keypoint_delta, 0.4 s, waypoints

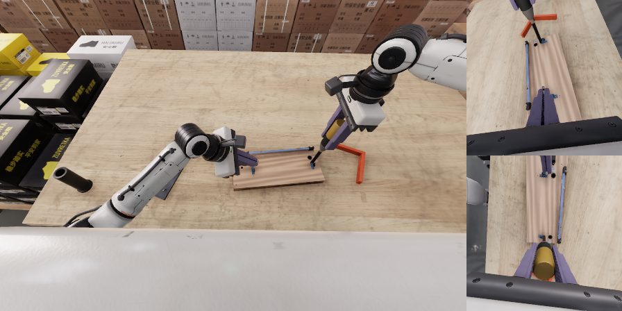R 278 431 314, -1 100 0, 1 0 100, 34. L 64 527 294, 60 77 22, 10 20 -97, 2. Base. Camera 594, 0 86 52, 100 0 0

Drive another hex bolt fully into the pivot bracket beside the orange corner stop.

R499499500503501510502501490 L563538508551451496542457505 B500500500
